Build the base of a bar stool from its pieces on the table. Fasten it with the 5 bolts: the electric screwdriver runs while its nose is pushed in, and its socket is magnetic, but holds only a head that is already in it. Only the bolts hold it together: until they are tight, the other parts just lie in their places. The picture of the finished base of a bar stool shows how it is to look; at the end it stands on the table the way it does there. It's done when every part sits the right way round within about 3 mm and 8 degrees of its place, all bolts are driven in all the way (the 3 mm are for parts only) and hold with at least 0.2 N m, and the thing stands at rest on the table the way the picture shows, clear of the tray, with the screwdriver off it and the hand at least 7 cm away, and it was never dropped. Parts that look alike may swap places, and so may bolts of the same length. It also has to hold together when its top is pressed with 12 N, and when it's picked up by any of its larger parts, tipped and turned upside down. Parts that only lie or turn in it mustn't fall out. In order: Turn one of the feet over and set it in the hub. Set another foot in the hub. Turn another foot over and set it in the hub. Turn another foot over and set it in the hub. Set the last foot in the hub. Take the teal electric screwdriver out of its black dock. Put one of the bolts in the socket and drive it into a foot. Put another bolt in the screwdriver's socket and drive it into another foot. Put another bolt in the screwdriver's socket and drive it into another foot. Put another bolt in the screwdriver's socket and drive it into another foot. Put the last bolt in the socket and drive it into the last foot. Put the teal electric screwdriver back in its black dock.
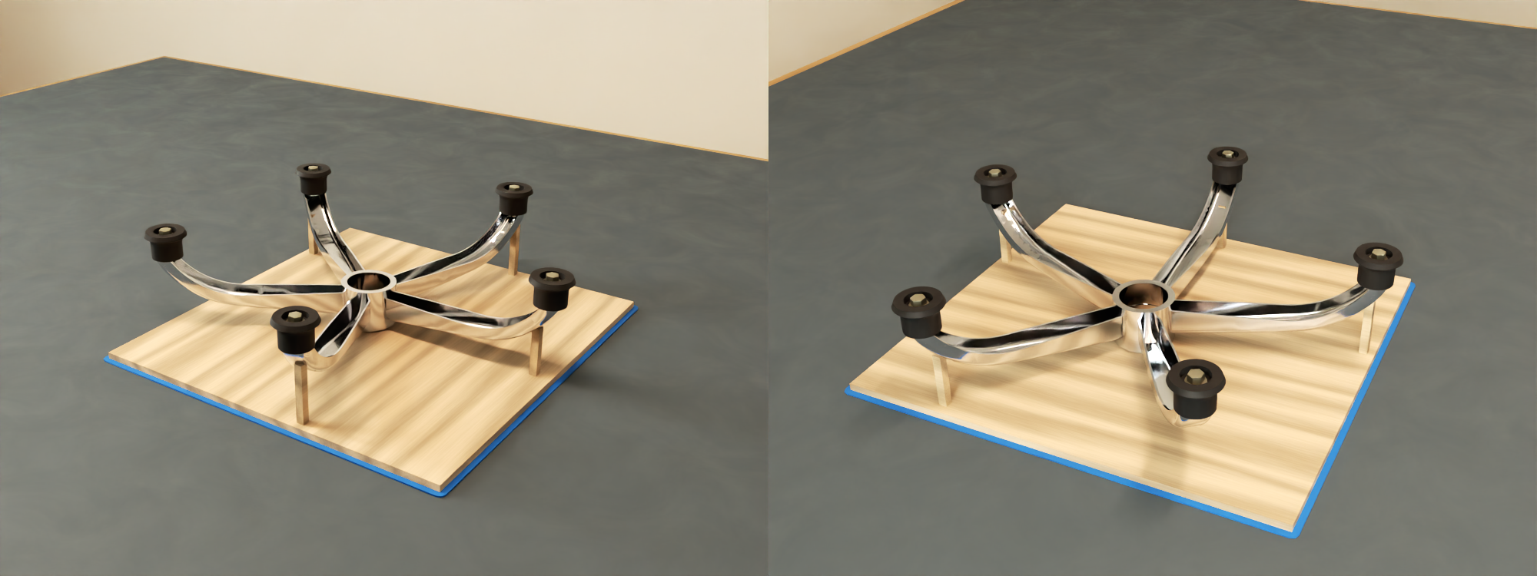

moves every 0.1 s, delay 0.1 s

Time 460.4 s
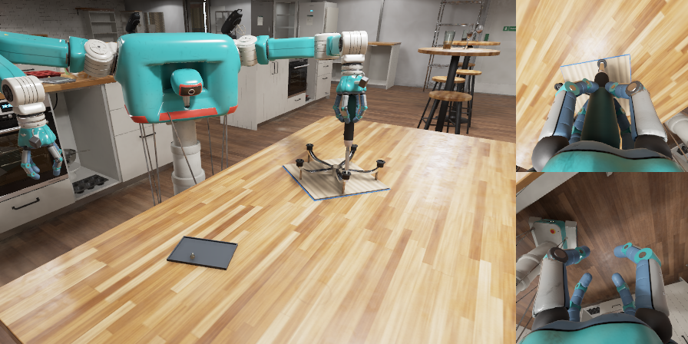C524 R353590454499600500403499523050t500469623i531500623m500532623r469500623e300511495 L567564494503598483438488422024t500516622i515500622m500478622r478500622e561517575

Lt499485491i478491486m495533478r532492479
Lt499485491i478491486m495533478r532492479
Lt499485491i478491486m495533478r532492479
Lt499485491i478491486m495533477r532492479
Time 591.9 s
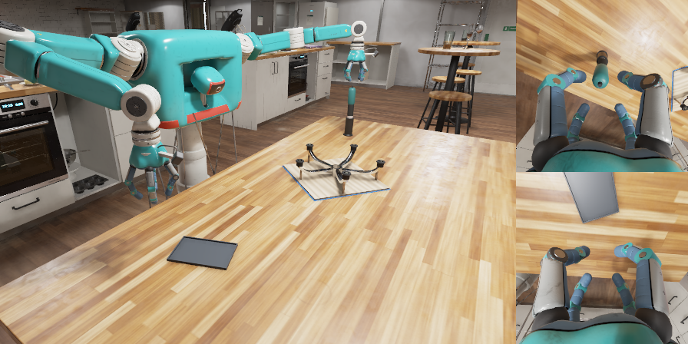C524 R437590422499600500404499472050t500469623i532500623m500532623r468500623e370510426 L611557650503600499565497424062t500538623i538500623m500462623r462500623e538513662

hold
hold
hold
hold
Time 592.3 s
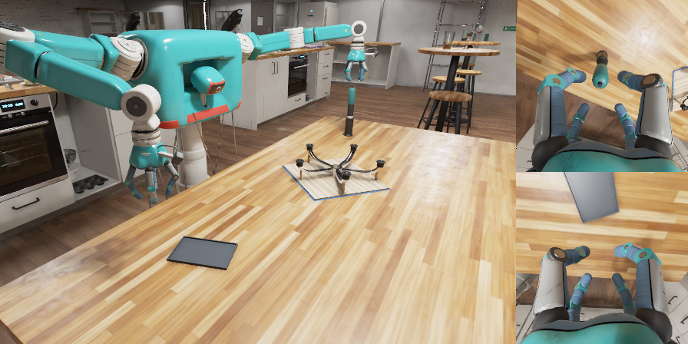C524 R437590422499600500404499472050t500469623i532500623m500532623r468500623e370510426 L611557650503600499565497424062t500538623i538500623m500462623r462500623e538513662

hold
hold
hold
hold
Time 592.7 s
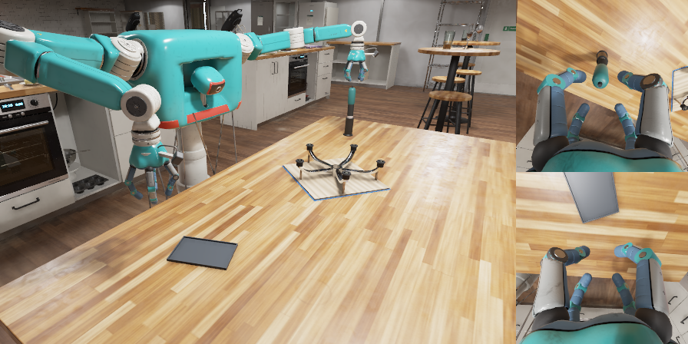C524 R437590422499600500404499472050t500469623i532500623m500532623r468500623e370510426 L611557650503600499565497424062t500538623i538500623m500462623r462500623e538513662

hold
hold
hold
hold
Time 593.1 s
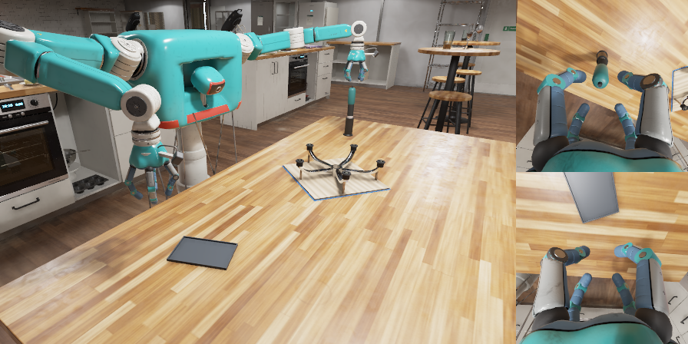C524 R437590422499600500404499472050t500469623i532500623m500532623r468500623e370510426 L611557650503600499565497424062t500538623i538500623m500462623r462500623e538513662

done
